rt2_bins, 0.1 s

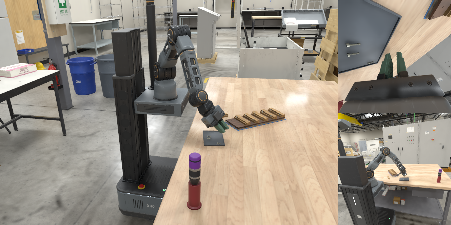R 433 -348 53, 64 0 -77, 54 71 45, 13. Base. Camera 471 -1516 616, -23 89 -38, 97 24 -3

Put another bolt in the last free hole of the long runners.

0 126 119 127 108 127 142 220 128 128 128
